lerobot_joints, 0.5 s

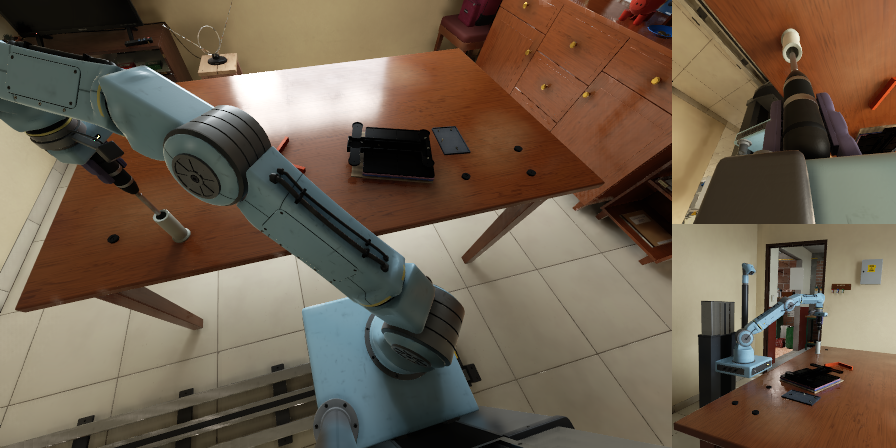R joints -47 48 18 41 -51 113 -48, 446 518 263, 0 -1 -100, 94 -35 0, 33. Torso joints 411. Base. Camera 8 168 624, 52 -13 -84, -24 -97 0
{"j1.pos": -47.1, "j2.pos": 48.2, "j3.pos": 18.4, "j4.pos": 41.1, "j5.pos": -51.1, "j6.pos": 113.2, "j7.pos": -48.0, "grip.pos": 45, "t1.pos": 410.8, "forward.pos": 0.0, "left.pos": 0.0, "turn_left.pos": 0.0}

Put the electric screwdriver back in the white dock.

{"j1.pos": -44.4, "j2.pos": 47.3, "j3.pos": 20.8, "j4.pos": 54.1, "j5.pos": -45.1, "j6.pos": 97.1, "j7.pos": -38.0, "grip.pos": 0, "t1.pos": 410.9, "forward.pos": 0.0, "left.pos": 0.0, "turn_left.pos": 0.0}
